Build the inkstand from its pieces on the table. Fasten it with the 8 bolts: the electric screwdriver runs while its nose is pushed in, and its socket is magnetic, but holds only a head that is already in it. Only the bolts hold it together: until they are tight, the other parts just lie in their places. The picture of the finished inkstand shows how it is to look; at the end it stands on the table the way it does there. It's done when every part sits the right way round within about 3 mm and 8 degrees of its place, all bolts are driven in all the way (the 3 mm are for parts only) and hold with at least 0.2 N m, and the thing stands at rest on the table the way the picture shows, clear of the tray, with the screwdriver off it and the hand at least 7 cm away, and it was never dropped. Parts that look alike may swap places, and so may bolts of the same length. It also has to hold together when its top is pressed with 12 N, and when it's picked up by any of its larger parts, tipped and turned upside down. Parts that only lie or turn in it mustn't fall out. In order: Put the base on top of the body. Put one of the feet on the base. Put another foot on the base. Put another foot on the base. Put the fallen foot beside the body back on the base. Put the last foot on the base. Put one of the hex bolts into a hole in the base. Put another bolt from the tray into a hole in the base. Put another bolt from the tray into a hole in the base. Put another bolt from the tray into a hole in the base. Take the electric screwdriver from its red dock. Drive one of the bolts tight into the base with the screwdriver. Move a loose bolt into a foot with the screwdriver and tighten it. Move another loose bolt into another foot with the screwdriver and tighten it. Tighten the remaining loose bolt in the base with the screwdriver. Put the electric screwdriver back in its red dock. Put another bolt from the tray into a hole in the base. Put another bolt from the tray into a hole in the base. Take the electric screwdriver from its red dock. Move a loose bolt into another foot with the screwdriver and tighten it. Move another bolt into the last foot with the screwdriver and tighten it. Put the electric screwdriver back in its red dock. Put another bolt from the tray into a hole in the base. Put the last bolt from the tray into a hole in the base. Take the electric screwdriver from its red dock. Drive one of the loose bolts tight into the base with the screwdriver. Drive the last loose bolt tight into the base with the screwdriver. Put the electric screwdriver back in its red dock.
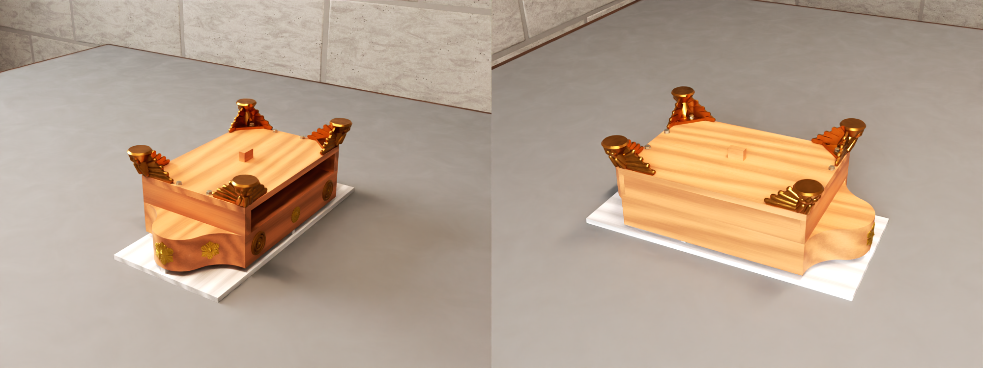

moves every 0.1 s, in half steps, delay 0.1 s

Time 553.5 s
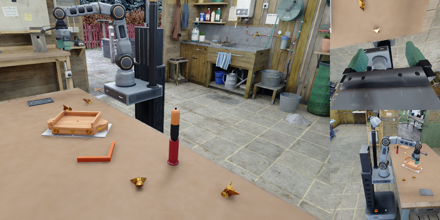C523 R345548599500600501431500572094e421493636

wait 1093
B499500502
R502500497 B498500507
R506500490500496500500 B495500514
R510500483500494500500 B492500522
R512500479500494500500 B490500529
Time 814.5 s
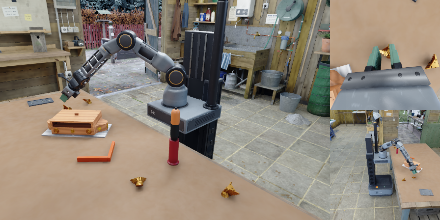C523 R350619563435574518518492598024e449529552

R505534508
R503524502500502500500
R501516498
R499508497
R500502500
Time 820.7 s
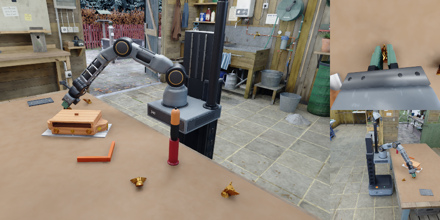C523 R348629565436574520521493597014e445537552

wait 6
R500500500500500500486
hold
hold
hold
hold
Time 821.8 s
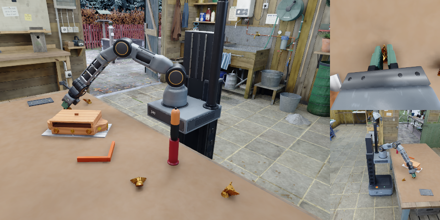C523 R348629565436574520521493597005e445537552

hold
hold
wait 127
R499494502
R498486499
R498472496502496501500
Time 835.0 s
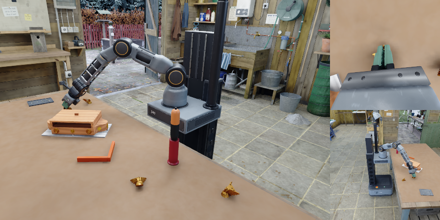C523 R348628566436574520521493597003e445536552

R498462487504490500500
R494452475510480503500
R490444459514470504500
R487442441520458505500
R487442429526448507500
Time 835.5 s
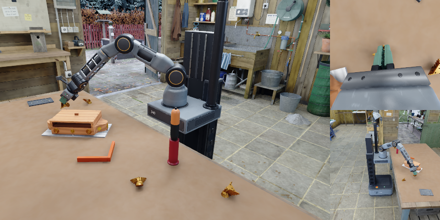C523 R346617559432571514505485599003e449529550

R488444418530442509500
R493446414530440509500
R498452410530440509500
R503458410533440508500
R507462411534440506500
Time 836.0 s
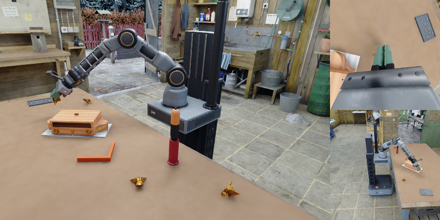C523 R345603537424565494459458581003e453523544

R512466409532440505500
R518472413533440503500
R522478417535440505500
R526482422536442506500
R528488426536442506500
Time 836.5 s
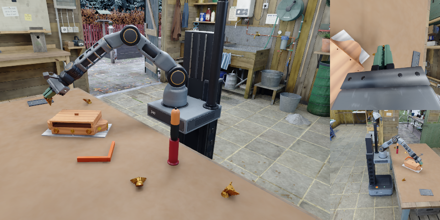C523 R349596515429566474429437533003e457520539

R533494429537442504500
R535500435538442502500
R538502441540444503500
R536508447541446501500
R536512456541446501500
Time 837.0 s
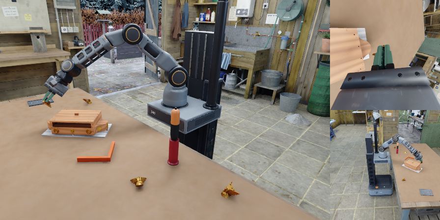C523 R359596498443575465430434472003e459518534

R536514463544446501500
R536516471544448501500
R533516476546450502500
R528518480546450502500
R524516487547450503500
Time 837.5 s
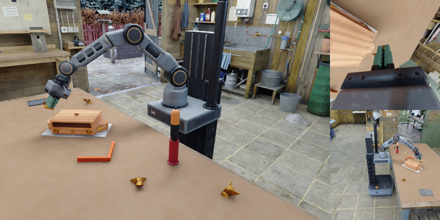C523 R367600490457587474457456422003e460519528

R520514491547452503500
R514514497547456503500
R507514500542464504500
R504516500533472503500
R502522501524482503500
